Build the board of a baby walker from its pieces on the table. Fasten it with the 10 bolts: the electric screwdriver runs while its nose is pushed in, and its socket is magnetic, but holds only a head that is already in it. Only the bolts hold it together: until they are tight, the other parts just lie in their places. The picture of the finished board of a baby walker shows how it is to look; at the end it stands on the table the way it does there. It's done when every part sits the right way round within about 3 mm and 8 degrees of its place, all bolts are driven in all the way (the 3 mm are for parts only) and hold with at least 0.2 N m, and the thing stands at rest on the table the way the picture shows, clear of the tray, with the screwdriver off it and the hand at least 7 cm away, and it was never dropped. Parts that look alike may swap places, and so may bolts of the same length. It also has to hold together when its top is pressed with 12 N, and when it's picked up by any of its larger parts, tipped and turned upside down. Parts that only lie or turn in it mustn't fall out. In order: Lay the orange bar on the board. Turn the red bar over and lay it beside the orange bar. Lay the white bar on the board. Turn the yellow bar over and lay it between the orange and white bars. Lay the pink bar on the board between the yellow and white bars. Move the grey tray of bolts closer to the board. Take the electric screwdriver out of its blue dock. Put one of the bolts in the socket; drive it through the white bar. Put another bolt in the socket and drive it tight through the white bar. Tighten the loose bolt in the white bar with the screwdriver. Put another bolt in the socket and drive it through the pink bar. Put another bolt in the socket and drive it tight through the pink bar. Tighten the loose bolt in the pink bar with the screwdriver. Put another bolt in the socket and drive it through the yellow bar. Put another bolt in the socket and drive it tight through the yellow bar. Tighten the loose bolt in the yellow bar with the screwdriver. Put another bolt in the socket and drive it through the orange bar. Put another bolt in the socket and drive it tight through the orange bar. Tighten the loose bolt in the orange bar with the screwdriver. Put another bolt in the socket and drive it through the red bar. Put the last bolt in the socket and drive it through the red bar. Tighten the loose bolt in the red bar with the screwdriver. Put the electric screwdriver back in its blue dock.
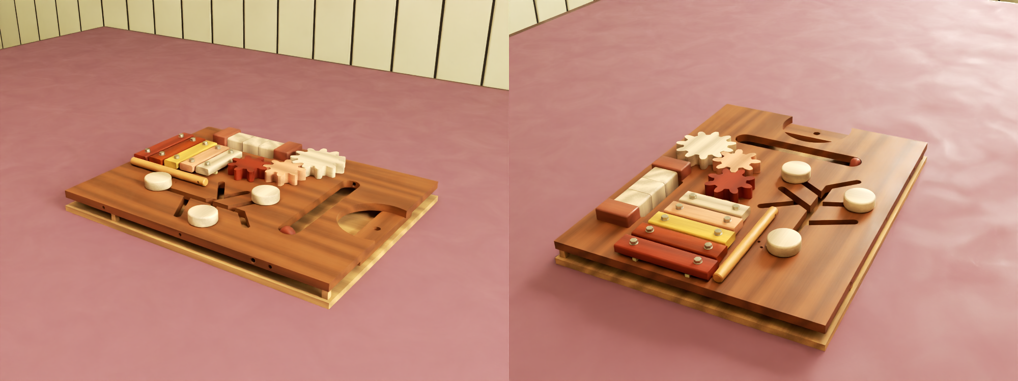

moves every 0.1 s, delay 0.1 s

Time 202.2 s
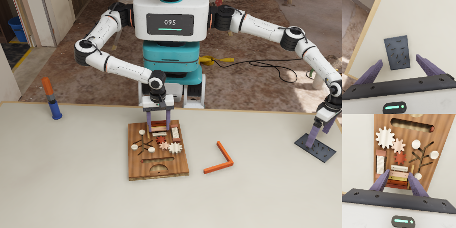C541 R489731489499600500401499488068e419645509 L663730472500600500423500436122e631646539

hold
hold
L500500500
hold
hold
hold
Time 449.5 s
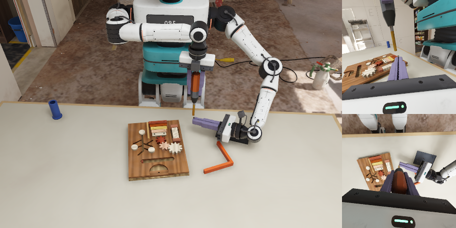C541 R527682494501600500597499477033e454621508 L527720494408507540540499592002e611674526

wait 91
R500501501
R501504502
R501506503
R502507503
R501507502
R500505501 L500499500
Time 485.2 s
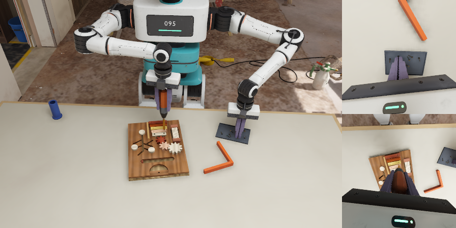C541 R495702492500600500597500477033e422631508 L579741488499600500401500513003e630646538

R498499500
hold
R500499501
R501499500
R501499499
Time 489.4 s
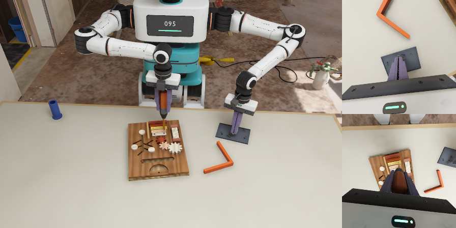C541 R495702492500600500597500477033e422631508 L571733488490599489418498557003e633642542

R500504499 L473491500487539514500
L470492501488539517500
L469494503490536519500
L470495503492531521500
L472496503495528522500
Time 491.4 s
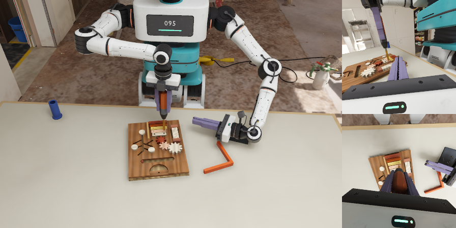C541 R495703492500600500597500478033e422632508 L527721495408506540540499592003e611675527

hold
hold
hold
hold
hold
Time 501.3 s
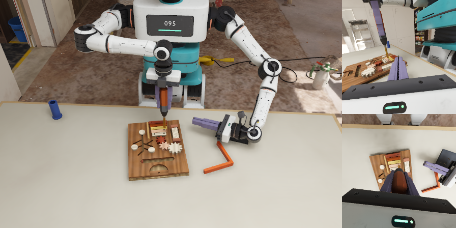C541 R497697491500600500598500482033e424628508 L527721495408507540540499592003e611675527

R528475501500501500500
R535475501500501500500
R540479502500502500500
R543482502
R540486502499501499500
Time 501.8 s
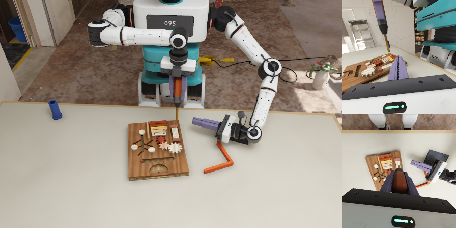C541 R514685492500600500598500479033e444622507 L527721495408507540540499592003e611675527

R534490503499501499500
R523495503
R513498503500501499500
R506499501
hold
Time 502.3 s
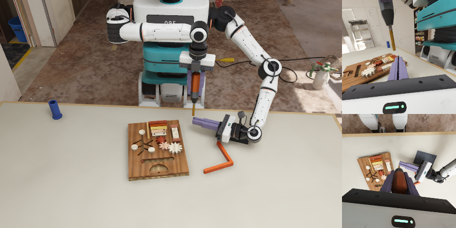C541 R528682494501600500597499477033e455621508 L527721495408507540540499592003e611675527

hold
hold
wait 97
R500499501
R500502502
R500504503
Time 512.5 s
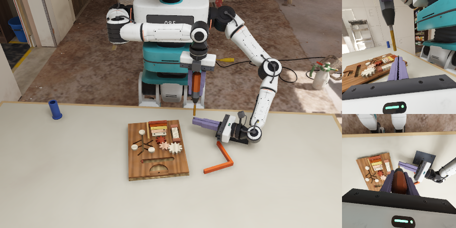C541 R528683494501600500597499477033e454621508 L527721495408507540540499592003e611675527

R500507504
R500508504
R500507503
R500505501 L500499500
R500504501
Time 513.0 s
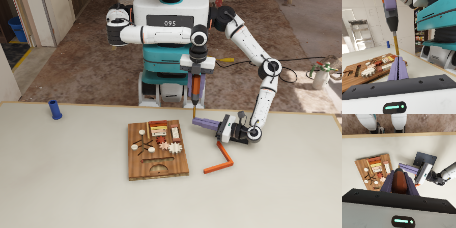C541 R528687495501600500597499477033e454623507 L527721495408506540540499592003e611675527

R500503501
R499503501
R499505500
R499505500
R500504500
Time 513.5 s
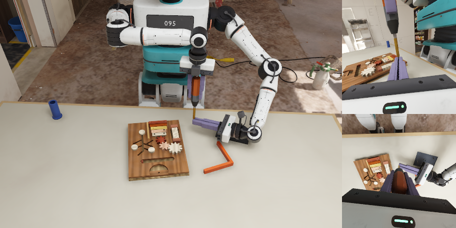C541 R528689495501600500597499477033e454624507 L527721495408507539539499592003e611675527

R500504500
hold
R500503500
hold
hold
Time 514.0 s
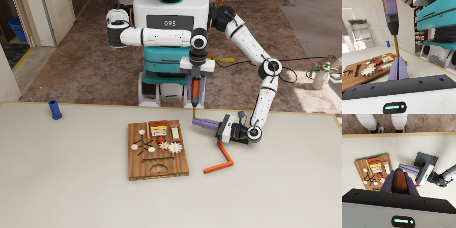C541 R528690495501600500597499477033e454625507 L527721495408507540540499592003e611675527

R500500500
R500499499
R500499499
R500499500
R500499500
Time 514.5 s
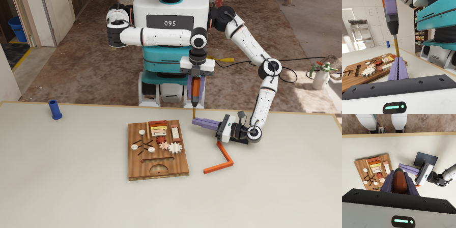C541 R528689495501600500597499477033e454624507 L527721495408507540540499592002e611675527

hold
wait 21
L500500500500500500508
hold
hold
hold
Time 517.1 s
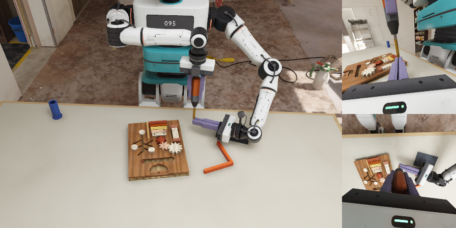C541 R528689495501600500597499477033e454624507 L527721495408507539539499592002e611675527

hold
hold
hold
L503498499
R499499501 L507498498499501499500
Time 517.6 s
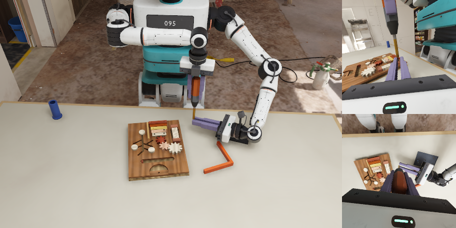C541 R528689495501600499597499477033e454624507 L527721495408507540540499592010e611675527

R495499500 L513499496498502496500
R488501499 L518501496496503492497
R481499496 L523505497493506486500e509478495
R471498494e473496499 L526508498490508481500
R462499493 L527509499487510477500
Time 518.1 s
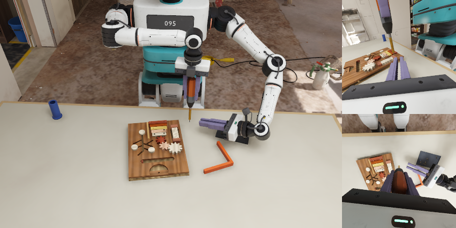C541 R520689494501600500597499477033e445624506 L538722493416529545547500588004e615667525

R457501494 L529510499486511475505
R455502495 L531510498484511475500
R454503495500500501500 L532510497483510476500
R455505494 L531508497482511477500e510473505
R458507493 L530507496481511477500
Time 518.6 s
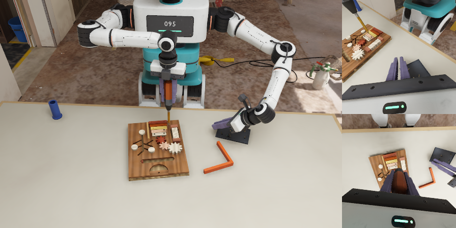C541 R495691491501600499597499477033e422625509 L554728492449575542564500577008e621652526

R465510493 L530507494480511478500
R474511496 L530509495480511479500
R485508498 L530510494479511480500
R493505499 L527511494479510482500
R498502500 L522511494483508486500
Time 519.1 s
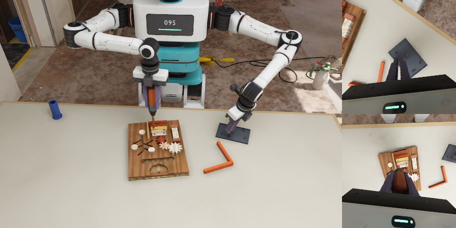C541 R483696489501600500597499477033e412628512 L570733489489599513578500562008e627644532

L515511495487506490500
L508510496492504494500
L503507499497502497500
hold
L500501500
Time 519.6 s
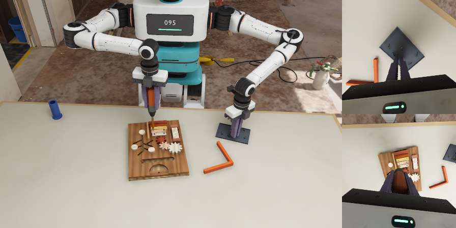C541 R483697489501600500597499477033e412628512 L574737487500600500582500557008e628645534

hold
hold
hold
hold
hold
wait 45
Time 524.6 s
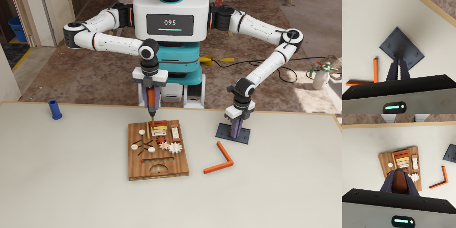C541 R483697489501600500597499477033e412628512 L574738487500600501582500557008e628645533

hold
hold
hold
hold
hold
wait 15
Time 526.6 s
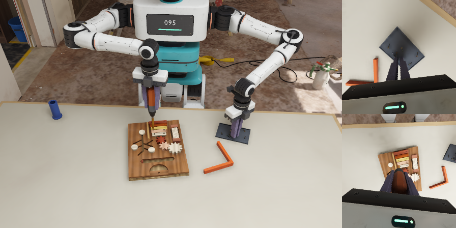C541 R483697489501600500597499477033e412628512 L574738487500600501582500557008e628645533

hold
hold
hold
hold
hold
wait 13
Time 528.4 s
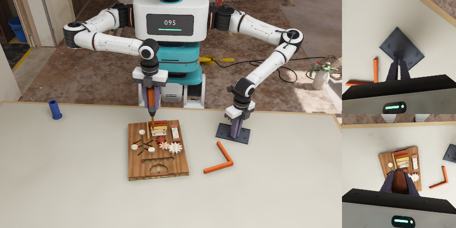C541 R483697489501600500597499477033e412628512 L574738487500600501582500557008e628645533

hold
hold
hold
hold
hold
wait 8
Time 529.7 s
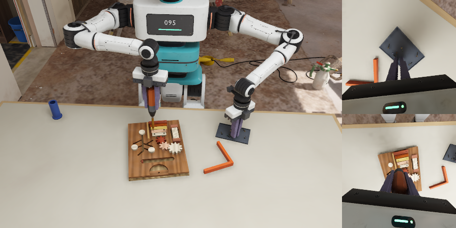C541 R483697489501600500597499477033e412628512 L574738487500600501582500557008e628645533

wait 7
R500500502
R500502503
R500504504
R500504504
R500504502
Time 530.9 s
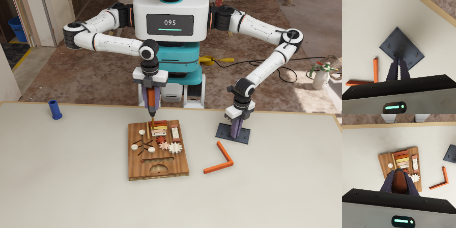C541 R483698490501600500597499477033e411629512 L574738487500600501582500557008e628645533

R500503500
R500502501
R500501502
R499501502
R499501500
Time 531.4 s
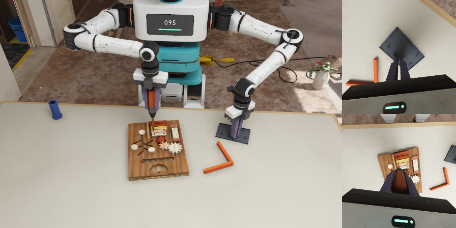C541 R483700490501600499597499477033e411630512 L574737487500600501582500557008e628645533

R500501500
R502501500
R501501501
R500501502
R499501501
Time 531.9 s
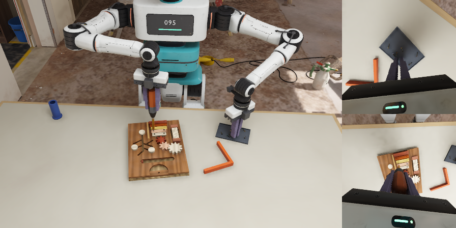C541 R483700490500600499597499477033e411630512 L574738487500600501582500557008e628645533

hold
R500499499
hold
R500499500
hold
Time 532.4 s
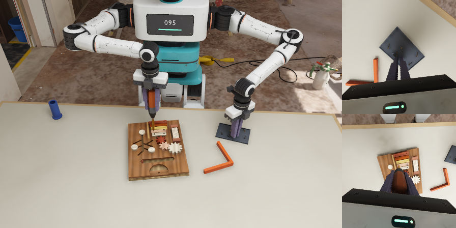C541 R483701491501600500597499477033e411630512 L574738487500600501582500557008e628645533

hold
hold
hold
hold
hold
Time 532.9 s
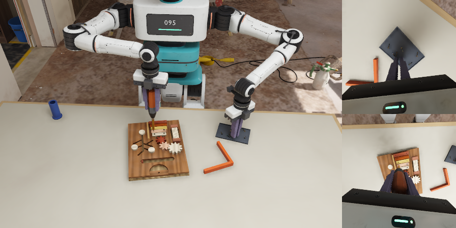C541 R483701491501600500597499477033e411630512 L574738487500600501582500557008e628645533

hold
hold
hold
hold
hold
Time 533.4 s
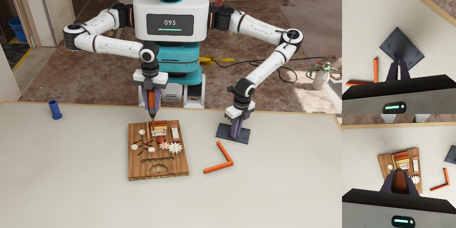C541 R483701491501600500597499477033e411630512 L574738487500600501582500557008e628645533

hold
hold
hold
hold
hold
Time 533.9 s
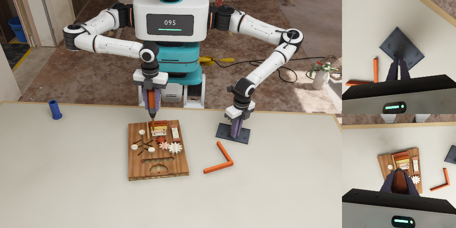C541 R483701491501600500597499477033e411630512 L574738487500600501582500557008e628645533

hold
R500499500
R500500499
R500501499
R500502499
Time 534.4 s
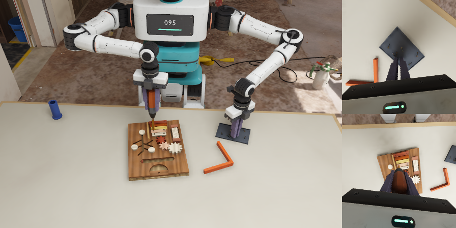C541 R483701490501600500597499477033e411630512 L574738487500600501582500557008e628645533

R500502499
R500501499
R501500500
R502500502
R501500502
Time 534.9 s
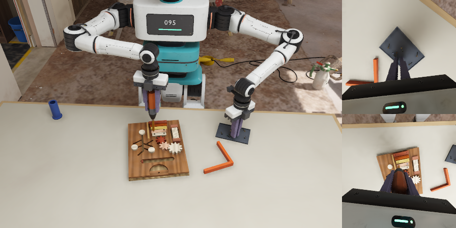C541 R483702490500600500597499477033e412631512 L574738487500600501582500557008e628645533

R499500502
R498500500
R498500499
R499500499
R501500499
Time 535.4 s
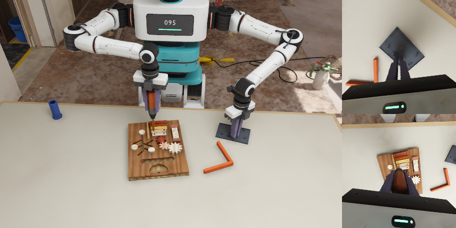C541 R483702490501600500597499477033e411631512 L574738487500600501582500557008e628645533

R502500500
R502500501
R500500501
R499500501
R498500500
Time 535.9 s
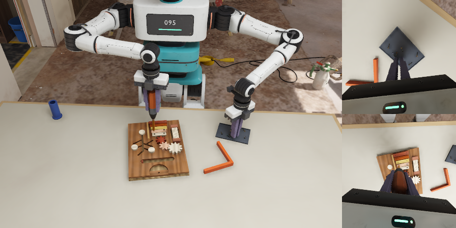C541 R483702491501600499597499477033e411631512 L574738487500600501582500557008e628645533

R499500499
hold
R501500499
R501500500
hold
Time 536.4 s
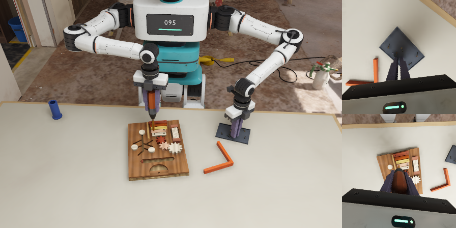C541 R483702490500600500597500477033e412631512 L574738487500600501582500557008e628645533

hold
R500500500
hold
hold
hold
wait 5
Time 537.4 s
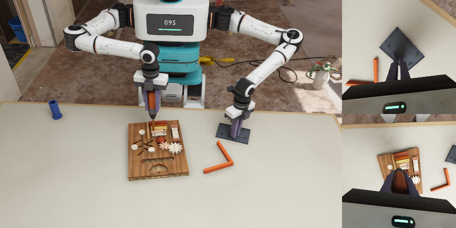C541 R483702490500600500597500477033e412631512 L574738487500600501582500557008e628645533

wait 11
R500500499
hold
R499500500
hold
R499500502
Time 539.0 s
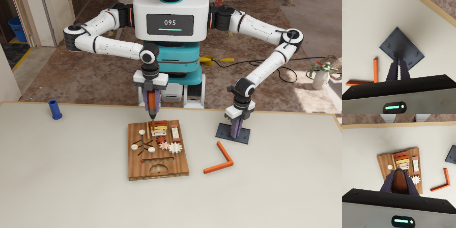C541 R483702490501600500597499477033e411631512 L574738487500600501582500557008e628645533

R500500502
R502500501
hold
R501499498
R499499498
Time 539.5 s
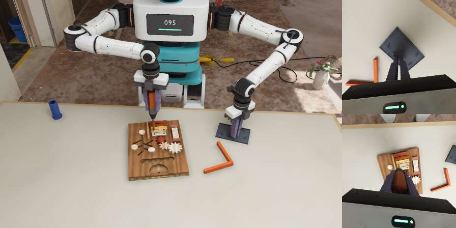C541 R484702491500600500597500477033e412631512 L574738487500600501582500557008e628645533

R498499499
R499499500
R500499501
R501499501
hold
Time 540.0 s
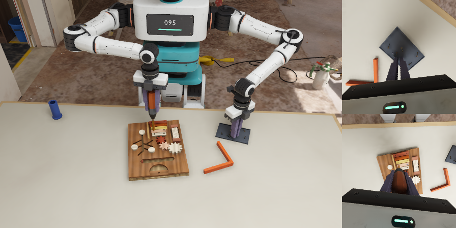C541 R483702491501600500597499477033e411631512 L574738487500600501582500557008e628645533

hold
R500499499
R499499500
hold
hold
